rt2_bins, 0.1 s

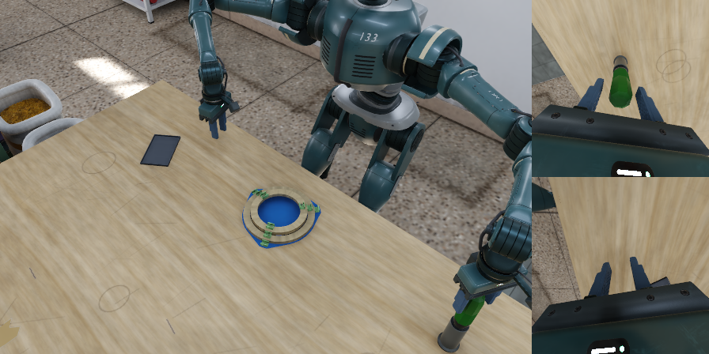R 399 -258 872, 0 0 -100, 97 26 0, 34. L 463 593 949, 0 0 -100, 87 -50 0, 58. Base. Camera 1043 619 1759, -48 -51 -72, -70 71 -3

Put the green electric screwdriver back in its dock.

0 128 128 128 128 128 128 176 125 125 138 128 128 128 121 128 128 128
